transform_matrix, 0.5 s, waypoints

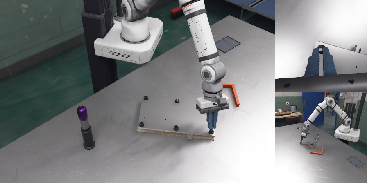R 528 -453 827, 21 -30 -93, -86 -52 -2, 6. Base. Camera 449 -1152 1651, -22 67 -71, 95 31 0
matrix: 0.474 -0.856 0.206 0.528 -0.801 -0.516 -0.303 -0.453 0.366 -0.022 -0.930 0.827; gripper: 0.006
base: 0.000 0.000 0.000

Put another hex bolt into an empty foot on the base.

matrix: 0.474 -0.856 0.207 0.528 -0.801 -0.517 -0.303 -0.451 0.366 -0.022 -0.930 0.819
